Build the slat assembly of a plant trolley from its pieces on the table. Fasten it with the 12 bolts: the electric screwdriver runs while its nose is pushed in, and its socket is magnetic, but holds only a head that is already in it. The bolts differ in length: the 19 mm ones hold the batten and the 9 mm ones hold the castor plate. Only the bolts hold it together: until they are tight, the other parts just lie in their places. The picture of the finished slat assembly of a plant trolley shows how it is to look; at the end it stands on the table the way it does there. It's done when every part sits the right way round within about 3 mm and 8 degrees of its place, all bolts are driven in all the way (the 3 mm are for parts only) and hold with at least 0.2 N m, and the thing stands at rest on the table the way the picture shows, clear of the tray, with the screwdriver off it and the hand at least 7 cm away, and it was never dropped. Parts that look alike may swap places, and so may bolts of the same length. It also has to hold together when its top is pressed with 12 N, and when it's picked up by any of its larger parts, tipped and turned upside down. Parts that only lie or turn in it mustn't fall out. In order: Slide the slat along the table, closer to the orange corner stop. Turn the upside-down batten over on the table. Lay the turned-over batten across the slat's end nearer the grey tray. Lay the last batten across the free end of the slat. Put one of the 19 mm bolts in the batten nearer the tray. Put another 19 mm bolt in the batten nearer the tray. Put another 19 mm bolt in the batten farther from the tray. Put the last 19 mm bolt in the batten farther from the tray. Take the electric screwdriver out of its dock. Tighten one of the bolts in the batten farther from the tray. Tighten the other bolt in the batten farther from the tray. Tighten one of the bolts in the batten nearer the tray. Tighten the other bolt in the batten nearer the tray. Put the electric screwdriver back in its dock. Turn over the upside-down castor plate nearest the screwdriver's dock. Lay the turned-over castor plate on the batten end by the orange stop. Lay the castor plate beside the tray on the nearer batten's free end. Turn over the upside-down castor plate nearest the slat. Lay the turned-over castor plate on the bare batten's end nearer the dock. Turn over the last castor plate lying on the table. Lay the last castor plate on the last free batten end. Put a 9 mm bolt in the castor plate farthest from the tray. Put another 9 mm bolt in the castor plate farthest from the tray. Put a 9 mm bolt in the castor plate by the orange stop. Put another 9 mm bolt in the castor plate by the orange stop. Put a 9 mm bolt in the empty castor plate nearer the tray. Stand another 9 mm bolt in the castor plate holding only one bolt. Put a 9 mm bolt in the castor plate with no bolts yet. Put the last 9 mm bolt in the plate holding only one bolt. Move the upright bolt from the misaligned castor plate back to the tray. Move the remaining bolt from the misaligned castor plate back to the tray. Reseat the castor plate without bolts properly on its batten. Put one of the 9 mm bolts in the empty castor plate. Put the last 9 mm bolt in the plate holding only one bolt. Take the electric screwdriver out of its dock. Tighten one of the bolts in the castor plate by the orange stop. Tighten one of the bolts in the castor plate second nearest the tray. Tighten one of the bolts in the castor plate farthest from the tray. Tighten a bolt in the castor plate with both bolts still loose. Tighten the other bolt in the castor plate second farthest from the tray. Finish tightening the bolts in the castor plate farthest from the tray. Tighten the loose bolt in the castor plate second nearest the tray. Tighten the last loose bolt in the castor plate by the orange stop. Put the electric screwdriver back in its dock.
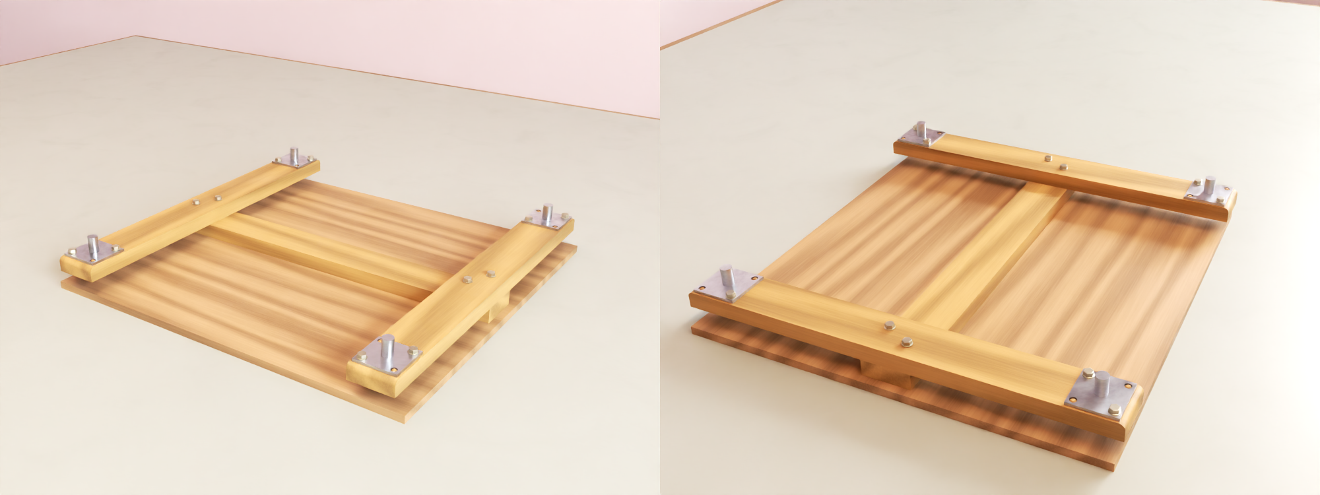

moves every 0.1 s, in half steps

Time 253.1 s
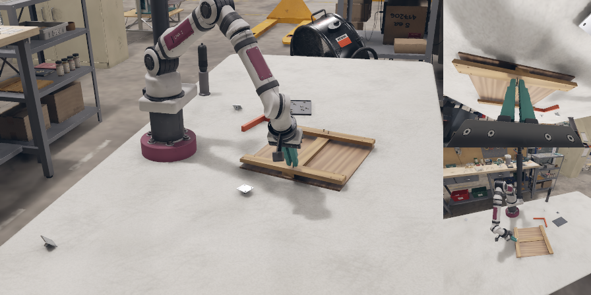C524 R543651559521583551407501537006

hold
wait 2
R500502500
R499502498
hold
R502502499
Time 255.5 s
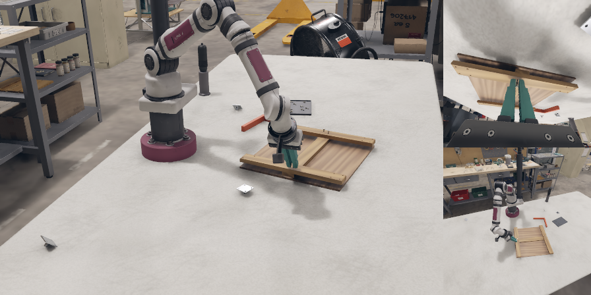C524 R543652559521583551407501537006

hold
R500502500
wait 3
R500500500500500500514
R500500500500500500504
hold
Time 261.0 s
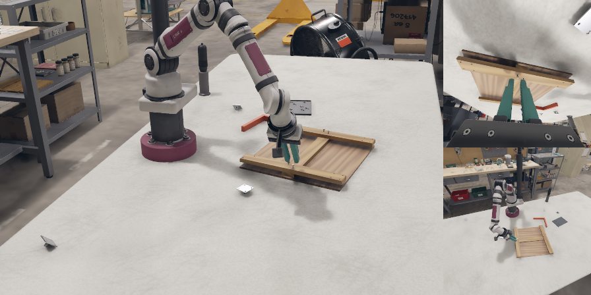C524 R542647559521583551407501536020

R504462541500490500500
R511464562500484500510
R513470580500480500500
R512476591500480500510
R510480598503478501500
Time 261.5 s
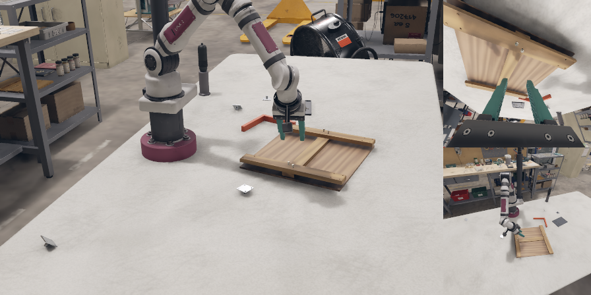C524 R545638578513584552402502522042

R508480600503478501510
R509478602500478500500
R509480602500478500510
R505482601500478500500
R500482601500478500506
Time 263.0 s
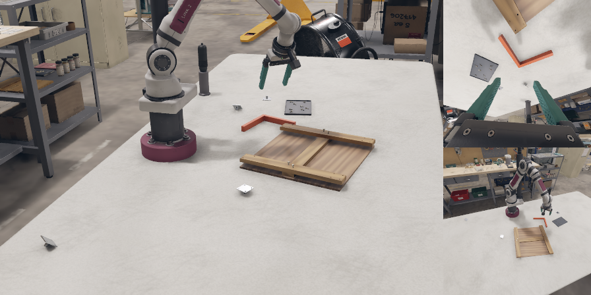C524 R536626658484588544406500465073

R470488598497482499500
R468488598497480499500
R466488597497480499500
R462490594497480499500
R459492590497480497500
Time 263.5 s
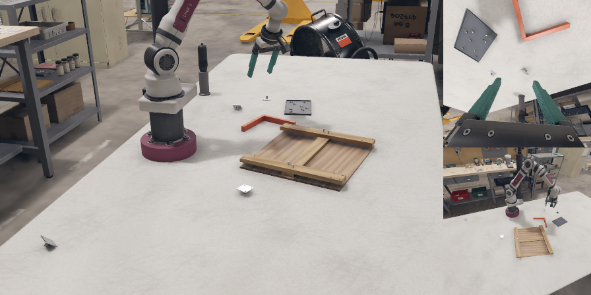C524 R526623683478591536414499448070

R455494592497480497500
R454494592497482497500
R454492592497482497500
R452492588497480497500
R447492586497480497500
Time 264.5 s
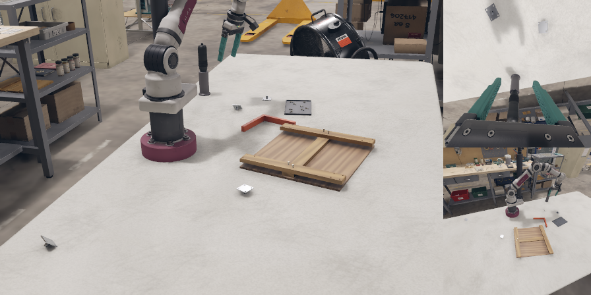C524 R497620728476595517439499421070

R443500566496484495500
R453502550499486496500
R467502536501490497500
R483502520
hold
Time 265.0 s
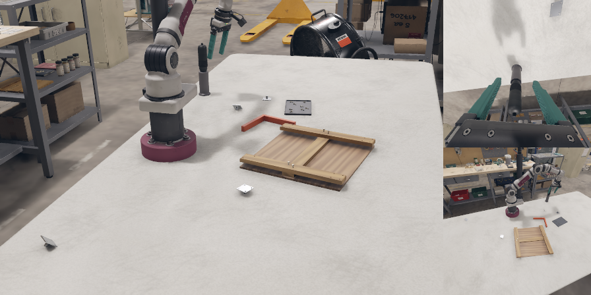C524 R488621737477596514446499416070

R499500503500500500500
hold
hold
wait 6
R500500500500500500503
R495504504
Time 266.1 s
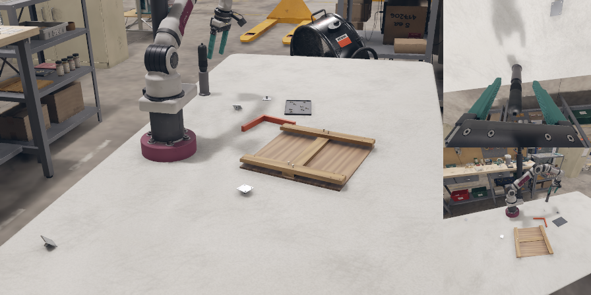C524 R488621737477596514446499416072

R486508509500500500492
R478516515
R469522520500500500483
R461524523
R462524525502500499496
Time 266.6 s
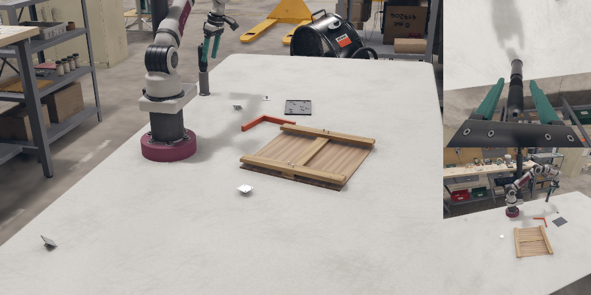C524 R480626742478597513446499416052

R467522523
R472518519
R479514513
R486510509
R492504507
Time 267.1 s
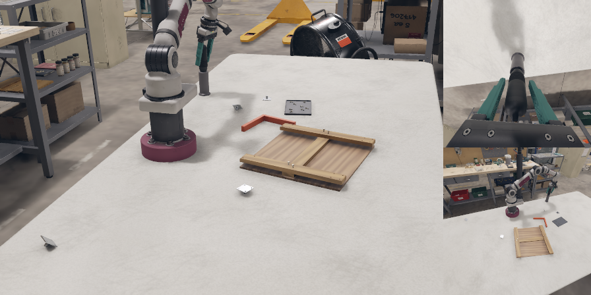C524 R474630746478597514446500416052

R495502504
R499502503
hold
hold
hold
R500500500500500500460
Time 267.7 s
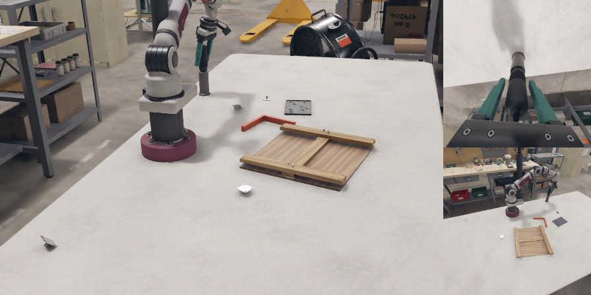C524 R474630746478597514446500416052

R500500500500500500460
R500500500500500500460
R500500500500500500461
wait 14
R500498500
R500494500
R500484500
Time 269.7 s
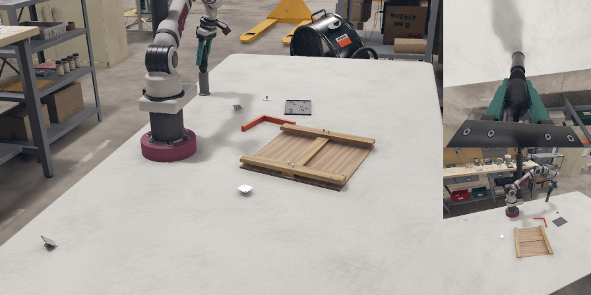C524 R474629746478597514446500416036

R500466500
R501448502
R501432502
R503424501
R506422498500502500500
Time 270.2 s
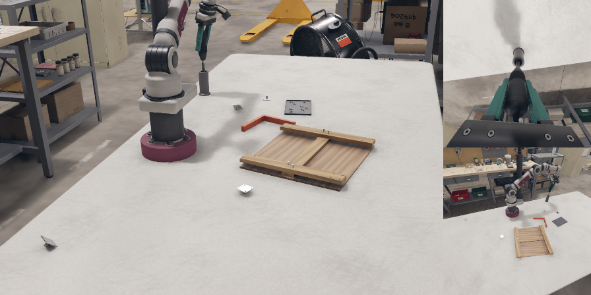C524 R474614746478597514446500416035

R519430494500506500500
R539444485498512501500
R563462474497522499500
R580478462497530499500
R590490453497534499500
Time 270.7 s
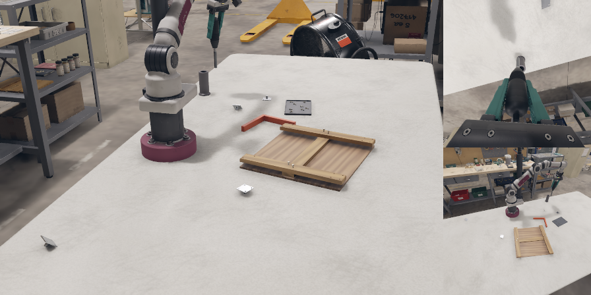C524 R489603740481597517431499427035

R593496450495536497500
R593498448495538497500
R591500444497538497500
R592500440497538497500
R591498436497538497500
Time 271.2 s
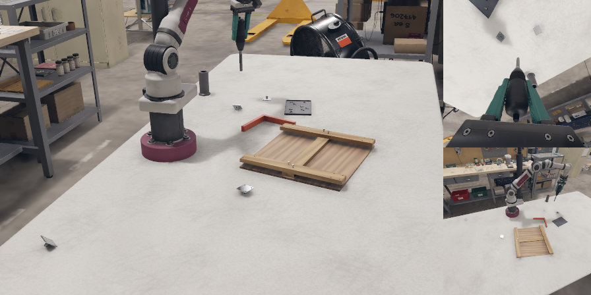C524 R514603726489597519411499455035

R588498432496538499500
R580496429496538499500
R577496423497540499500
R575496418497540497500
R570500415497540497500
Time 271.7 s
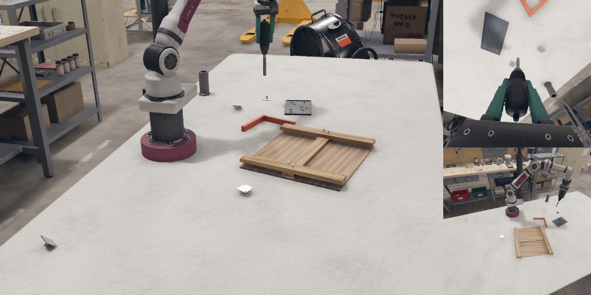C524 R535602706497598520401499489035

R565504412497540499500
R560504412497540499500
R557502409496540499500
R555500407496540499500
R552502404497542499500
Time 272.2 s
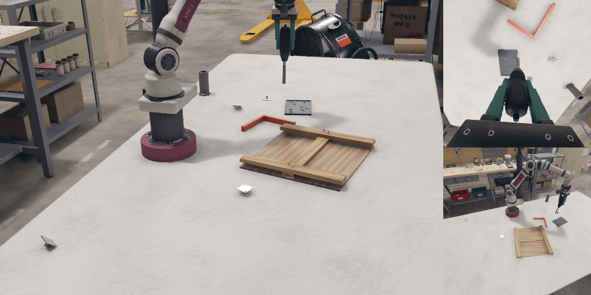C524 R551603682504598519403499526035

R545504402497542499500
R539504398497542499500
R533504393497542499500
R527504393497542499500
R523504394497542499500
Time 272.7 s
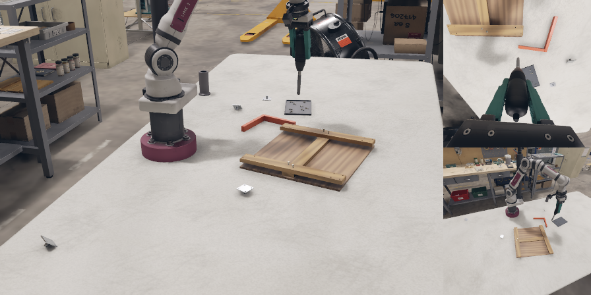C524 R561604655512598515420500561035

R519506393497542499500
R512506391497544499500
R507504391497544499500
R503504390499544498500
R497506390499544498500
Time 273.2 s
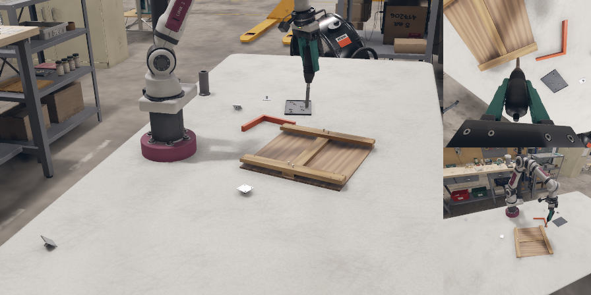C524 R564606626518598510450501587035

R488508390499544498500
R486508389497546499500
R482510388498546501500
R476510390500546500500
R469512394499546498500
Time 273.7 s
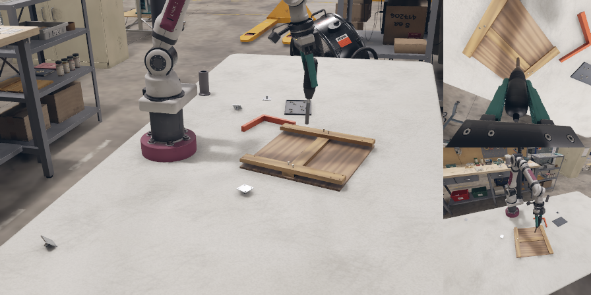C524 R560609597522598502489500599035

R462516399499546498500
R457516403499546498500
R452514406499548498500
R449514411499546496500
R448512420499544496500
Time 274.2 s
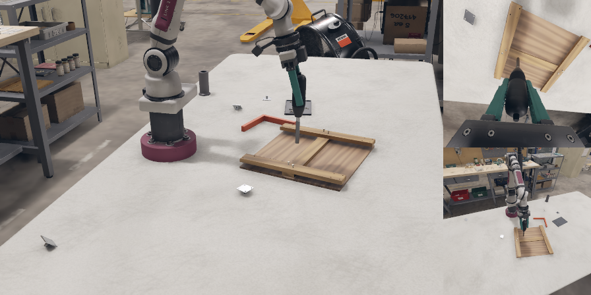C524 R548613572525597493531499595035

R452512435499536498500
R465508455500526500500
R479504473498516501500
hold
R497500499
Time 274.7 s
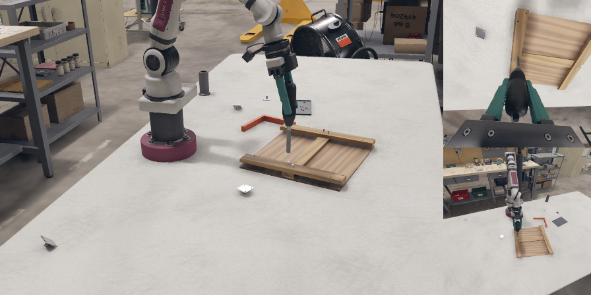C524 R542615563524596488546499589035

hold
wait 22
R500500500
R500504500
R502510499
R500514500
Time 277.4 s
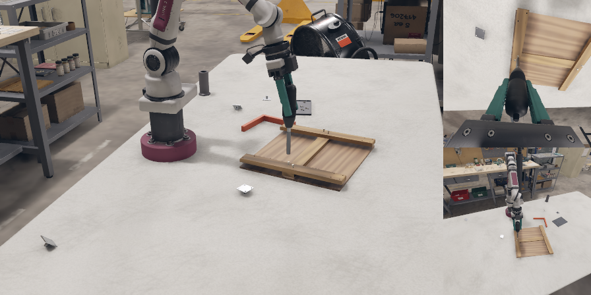C524 R542616563524596488546499589035

R500518500
R500518500
R500514500
R497508499
R497504499
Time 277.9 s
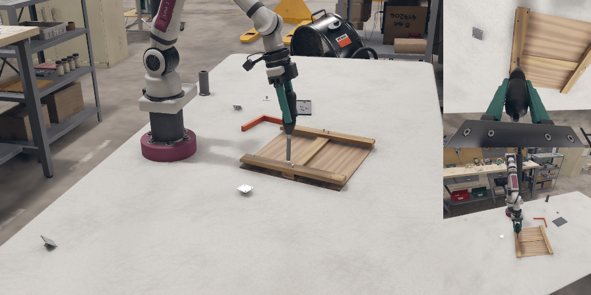C524 R542621563524596488546499589035

R500502500
hold
hold
R500498500
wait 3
R500500500
R503500501
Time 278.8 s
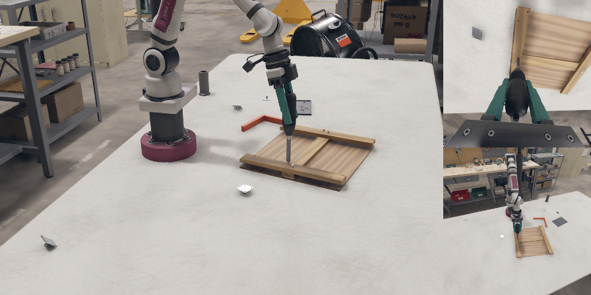C524 R542622563524596488546499589035

hold
R500498500
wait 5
R501500502
R501502502
R500502500
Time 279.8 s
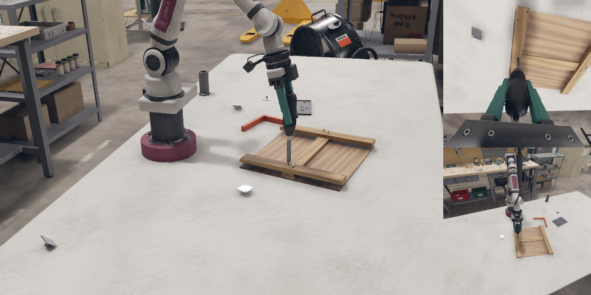C524 R542622563523596488546500589035

R500504500
R500506500
R500508500
hold
R501506502
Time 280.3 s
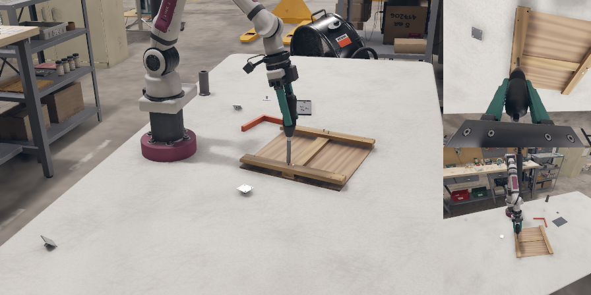C524 R542622563523596488546500589035

R501506502
R500506500
hold
R500506500
hold
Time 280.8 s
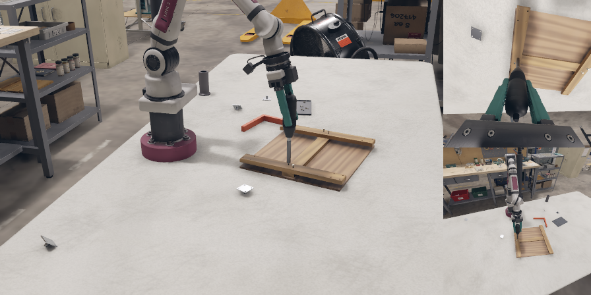C524 R542623563524596488546500589035

hold
hold
hold
hold
hold
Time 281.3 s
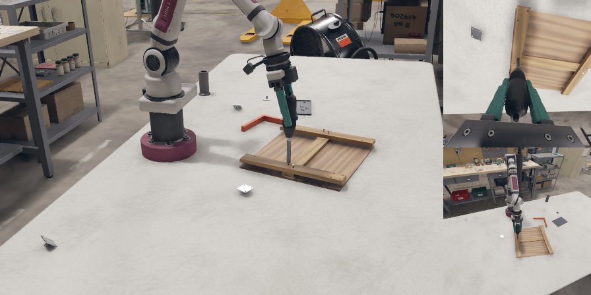C524 R542623563524596488546500589035

hold
hold
hold
hold
R502504499
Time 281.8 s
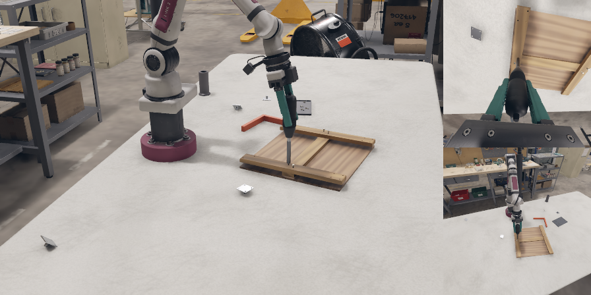C524 R542623563523596488546500589035

hold
hold
R500504500
hold
R500504500
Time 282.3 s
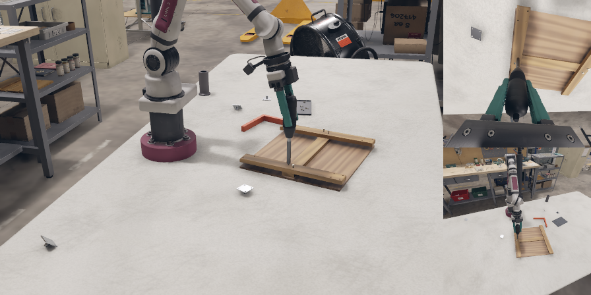C524 R542623563523597488546500589035

R500506500
hold
hold
hold
R500506500
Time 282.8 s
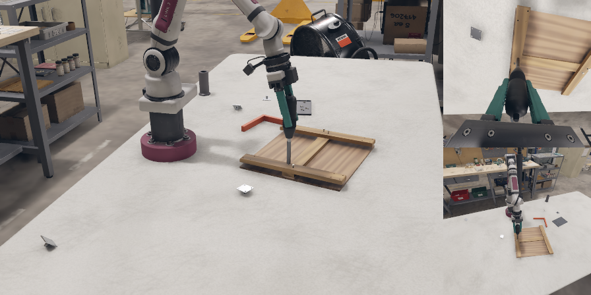C524 R542623563523597488546500589035

hold
hold
hold
hold
hold
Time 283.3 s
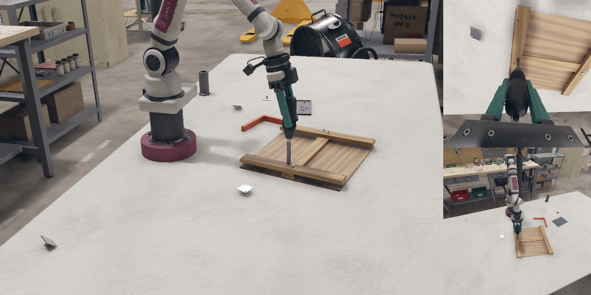C524 R542624563523597488546499589035

hold
hold
hold
hold
hold
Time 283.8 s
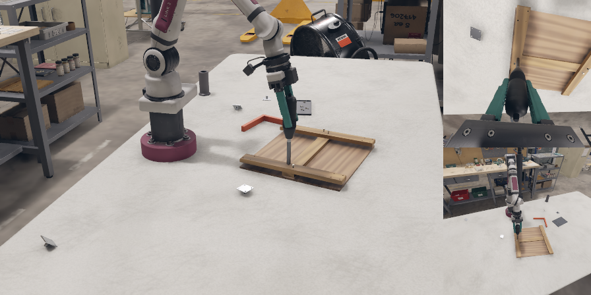C524 R542624563523597488546499589035

hold
R499506498
hold
R500504500
hold
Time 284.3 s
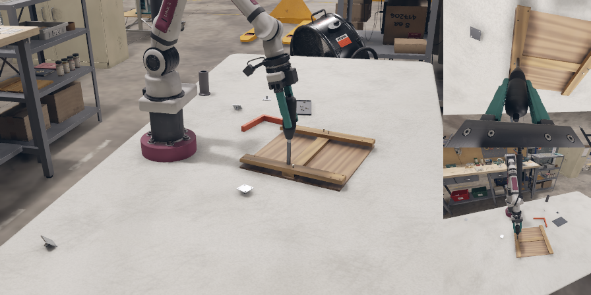C524 R542624563524597488546499589035

R503504501
hold
hold
R500504500
hold
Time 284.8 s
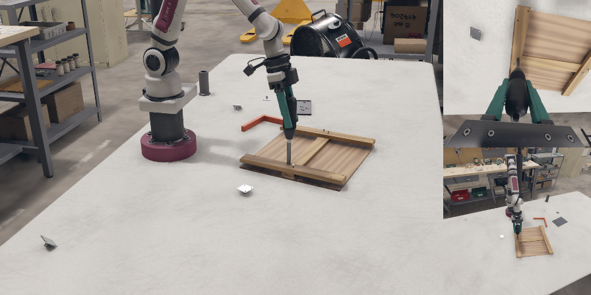C524 R542624563523597488546500589035

R500506500
hold
hold
hold
hold
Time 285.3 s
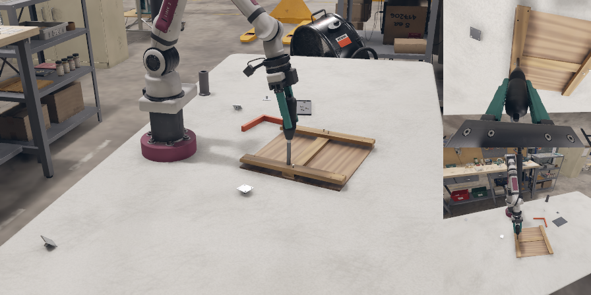C524 R542624563523597488546500589035

hold
hold
hold
hold
R500504500
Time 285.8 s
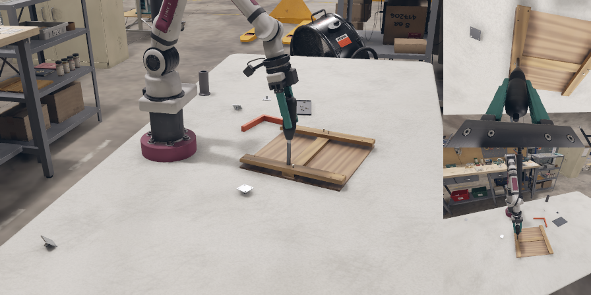C524 R542624563523597488546500589036

R500506500
hold
hold
hold
hold
hold
hold
R500506500
hold
hold
R500506500
hold
hold
hold
hold
hold
hold
R500506500
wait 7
R499500496503500497500
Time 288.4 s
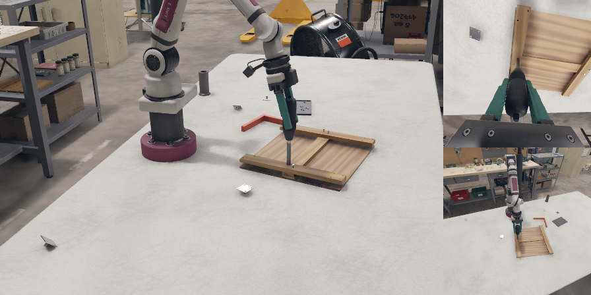C524 R542625563524596488546499589036

R496496493509500495500
R492496488514500491500
R491500484518502490500
R491500484518502492500
R494498487513502494500
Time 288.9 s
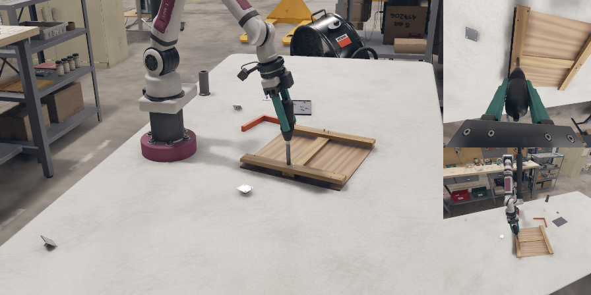C524 R540624559530595501546485588036

R499496498502500499500
R504494507491500505500
R509492514483500507500
R512492517482500508500
R512494519482500510500
